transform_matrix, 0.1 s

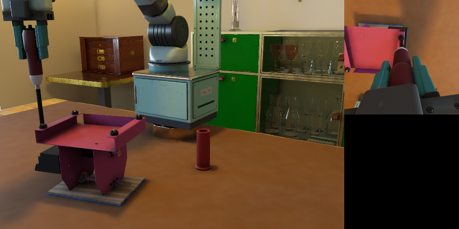R 589 14 352, 0 0 -100, 51 -86 0, 36. Camera 1062 734 417, -79 -56 -26, -57 82 -2
matrix: 0.861 0.508 0.002 0.589 0.508 -0.861 0.004 0.014 0.004 -0.002 -1.000 0.352; gripper: 0.036

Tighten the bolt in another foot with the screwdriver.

matrix: 0.862 0.508 0.002 0.589 0.508 -0.862 -0.003 0.014 0.000 0.004 -1.000 0.349; gripper: 0.027
